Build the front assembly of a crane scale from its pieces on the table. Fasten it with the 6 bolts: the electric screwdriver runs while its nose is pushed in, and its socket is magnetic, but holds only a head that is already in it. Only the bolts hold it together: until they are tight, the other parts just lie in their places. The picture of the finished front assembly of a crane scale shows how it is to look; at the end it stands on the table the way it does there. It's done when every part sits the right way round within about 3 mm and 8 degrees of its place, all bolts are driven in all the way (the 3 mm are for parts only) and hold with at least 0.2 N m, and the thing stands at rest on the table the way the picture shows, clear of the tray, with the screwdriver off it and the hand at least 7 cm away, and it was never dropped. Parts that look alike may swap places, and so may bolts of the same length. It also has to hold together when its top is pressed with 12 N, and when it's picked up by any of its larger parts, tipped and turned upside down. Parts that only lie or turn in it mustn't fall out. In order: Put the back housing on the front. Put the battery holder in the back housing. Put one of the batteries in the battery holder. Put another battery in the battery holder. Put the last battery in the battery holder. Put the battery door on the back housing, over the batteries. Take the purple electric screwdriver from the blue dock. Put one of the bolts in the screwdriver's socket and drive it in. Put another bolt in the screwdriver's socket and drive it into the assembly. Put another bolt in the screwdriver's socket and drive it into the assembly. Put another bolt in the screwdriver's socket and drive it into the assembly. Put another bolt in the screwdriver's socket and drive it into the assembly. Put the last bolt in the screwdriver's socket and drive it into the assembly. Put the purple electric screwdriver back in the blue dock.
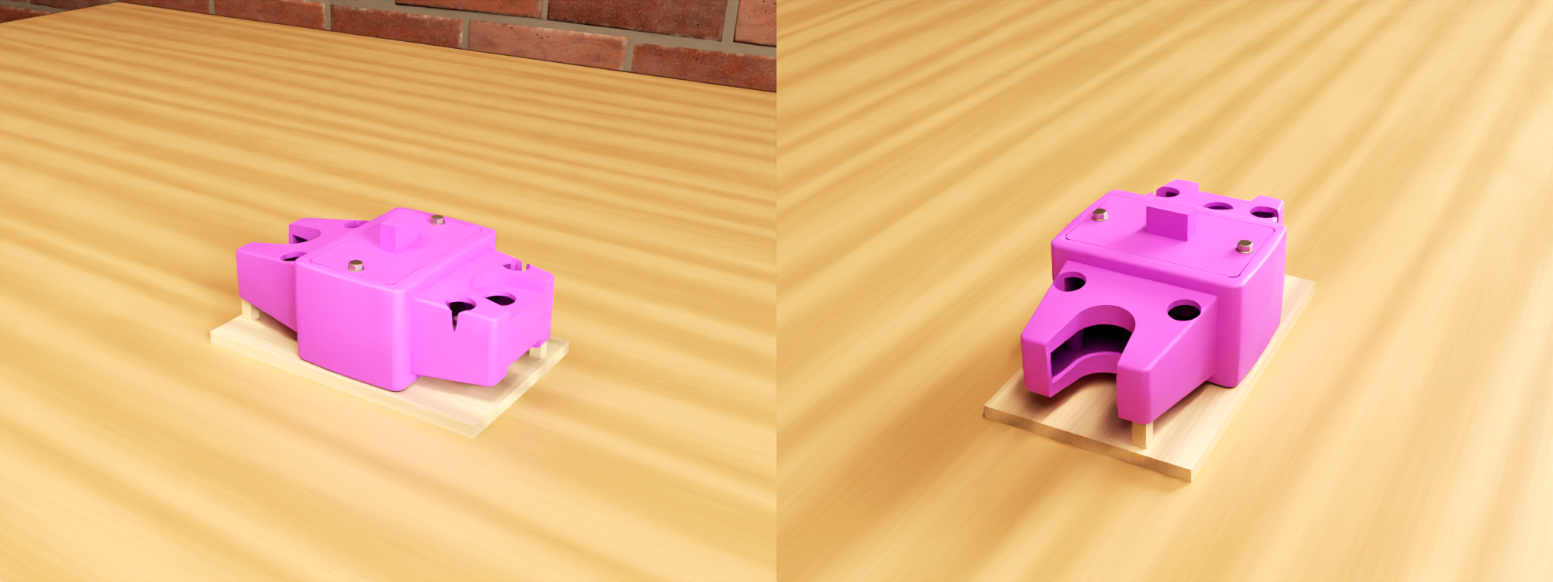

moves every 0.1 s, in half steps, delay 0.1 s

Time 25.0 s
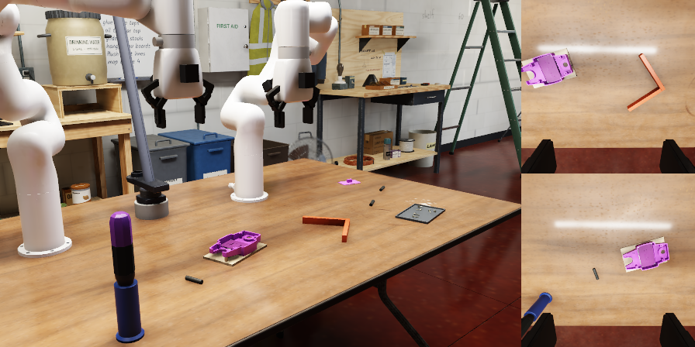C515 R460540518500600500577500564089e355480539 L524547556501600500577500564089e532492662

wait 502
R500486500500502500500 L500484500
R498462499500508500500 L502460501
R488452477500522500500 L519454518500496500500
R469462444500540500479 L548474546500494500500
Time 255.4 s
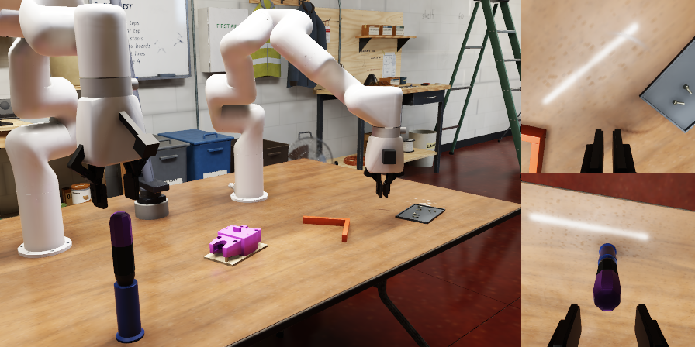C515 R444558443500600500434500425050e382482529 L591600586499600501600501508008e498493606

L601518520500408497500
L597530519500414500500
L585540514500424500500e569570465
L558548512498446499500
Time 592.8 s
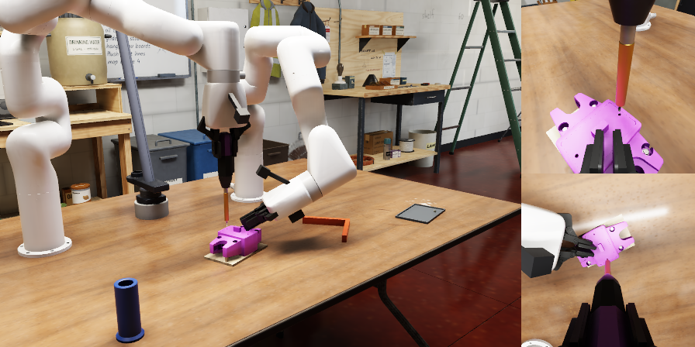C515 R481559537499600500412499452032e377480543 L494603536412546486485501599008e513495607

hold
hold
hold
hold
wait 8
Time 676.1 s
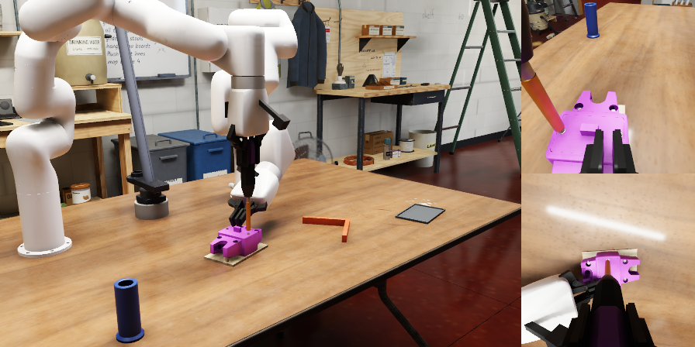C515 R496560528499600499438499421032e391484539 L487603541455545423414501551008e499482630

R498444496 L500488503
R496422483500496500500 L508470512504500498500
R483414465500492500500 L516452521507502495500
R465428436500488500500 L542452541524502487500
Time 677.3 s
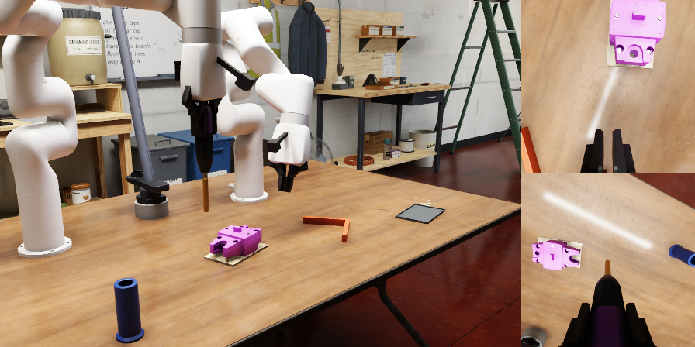C515 R473538491499600500457499410032e379481537 L521587563487596477414501551008e477481656

R439494396500480500500 L571492537537500479500
R439492396498482499500 L546496526523500488500
R442492398498482499500 L525498514
R441496397500484500500 L507498504505500497500
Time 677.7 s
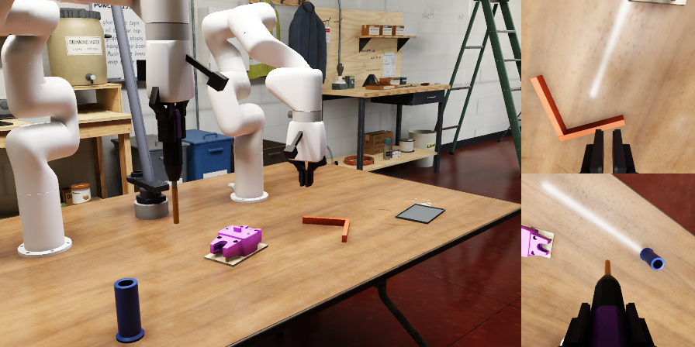C515 R461537470499600499471499404032e377481535 L534586570499600499414500551008e477481650

R441500400500484500500
R444510405500486500500
R449524412498488499500
R462538431500490500500
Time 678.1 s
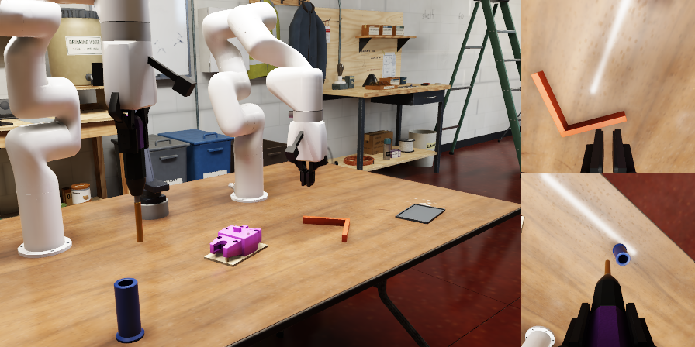C515 R449538450499600500481500402032e379482530 L534586570500600500414500551008e478481649

R477546459
R492550485
R498552499
R499562502
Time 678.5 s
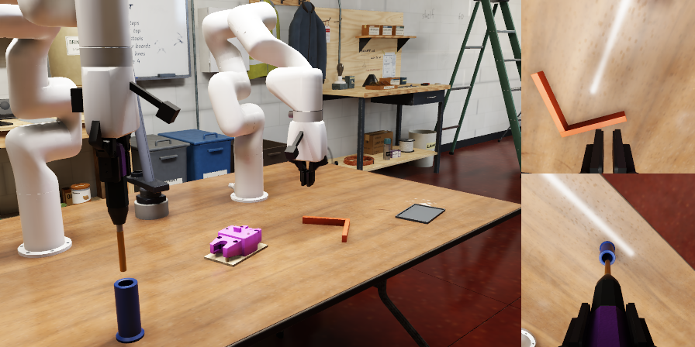C515 R445548442499600500485500401032e381483527 L534586570501600500414500551008e478481649

R503576503
R503586503e514504499
R502590504
R500580503
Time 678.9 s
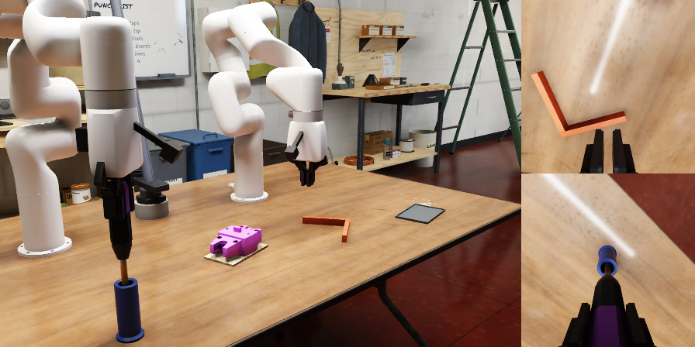C515 R445565442499600500485500401032e382483527 L534586570500600500414500551008e478481649

R500560503
R502538501498498499500
R500514500
R500502500500500500500
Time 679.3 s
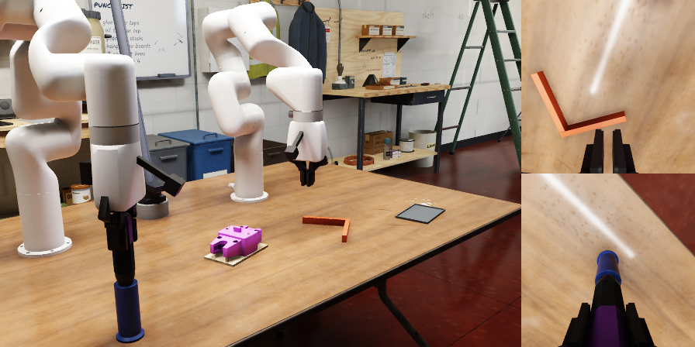C515 R445576443499600499486499401032e385484525 L534586570500600500414500551008e478481649

R500500500
hold
R500500500500500500518
R500502500
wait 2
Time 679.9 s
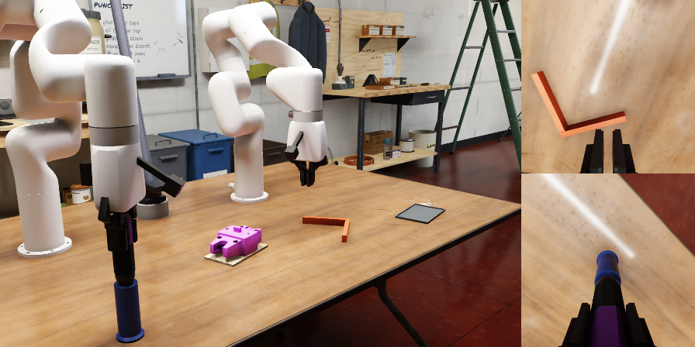C515 R445576442499600499486499401034e385484525 L534586570500600500414500551008e478481649

hold
hold
hold
R500484500
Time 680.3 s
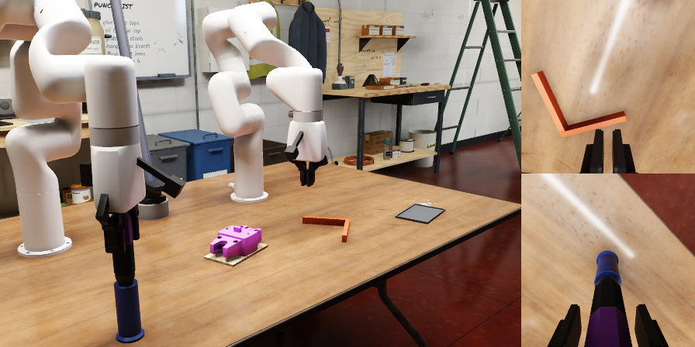C515 R445576442499600499486499401050e385484525 L534586570500600500414500551008e478481649

R500460500
R501430498
R499416502
R497418503
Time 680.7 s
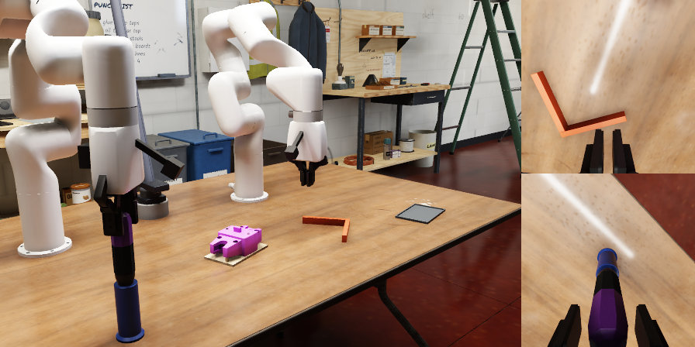C515 R445567443499600499486499401050e383483526 L534586570500600500414500551008e478481649

R499432502
R500462500
R501484498
R500498500
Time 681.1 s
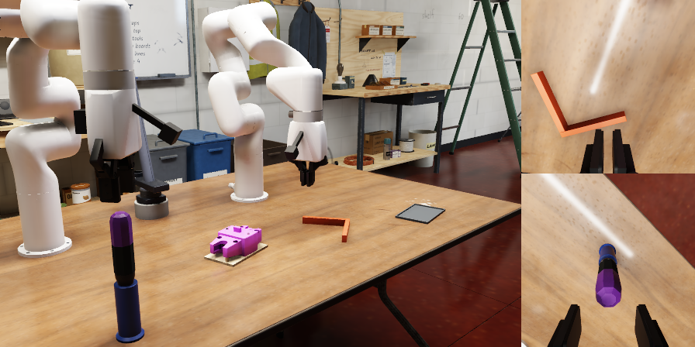C515 R445555443499600499486499401050e381482528 L534586570500600500414500551008e478481649

hold
hold
hold
hold
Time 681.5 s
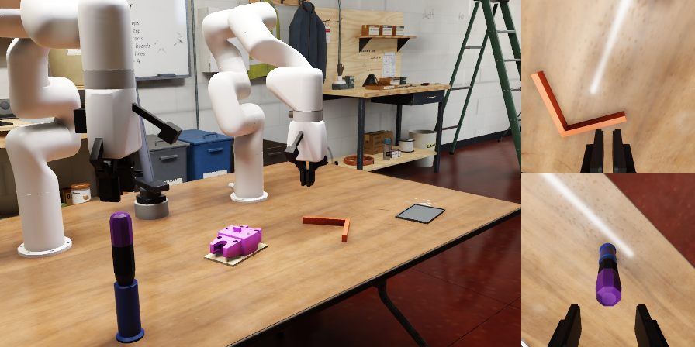C515 R445555443499600499486499401050e381482528 L534586570500600500414500551008e478481649

hold
hold
hold
hold
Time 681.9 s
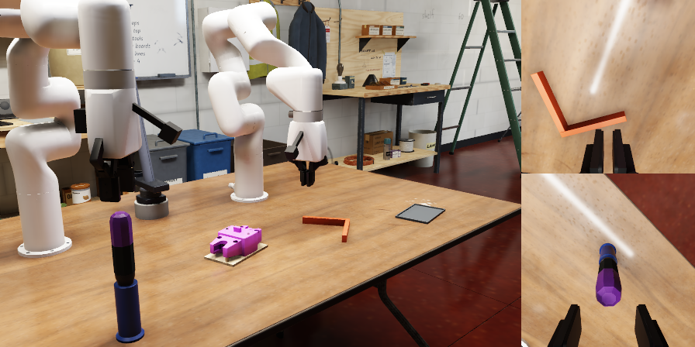C515 R445555443499600499486499401050e381482528 L534586570500600500414500551008e478481649

done
